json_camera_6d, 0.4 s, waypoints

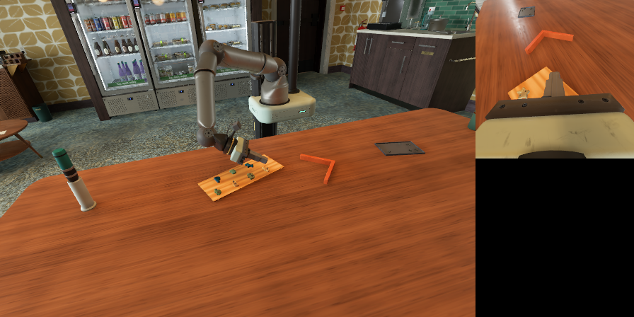R 97 5 866, 92 38 12, -9 51 -85, 0. Base. Camera 522, -8 -85 -53
{"arm": {"position": [0.097, 0.005, 0.866], "rotation": [0.384, -0.773, -0.505, -0.094, 0.511, -0.854], "gripper": 0.000}, "base": [0.000, 0.000, 0.000]}

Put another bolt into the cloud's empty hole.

{"arm": {"position": [0.174, -0.020, 0.871], "rotation": [0.516, -0.852, -0.089, 0.240, 0.244, -0.940], "gripper": 0.000}, "base": [0.000, 0.000, 0.000]}
